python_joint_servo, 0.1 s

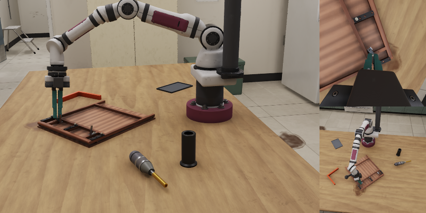R joints 7 64 57 -2 67 -138, 551 -14 797, 7 22 -97, 96 23 13, 5. Camera 360 1285 1254, -13 -94 -33, -99 14 -2
arm.servo_j([0.125, 1.121, 0.998, -0.042, 1.167, -2.407])
arm.gripper.move(0.005)

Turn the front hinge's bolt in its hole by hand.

arm.servo_j([0.120, 1.151, 0.988, -0.039, 1.157, -2.417])
arm.gripper.move(0.000)
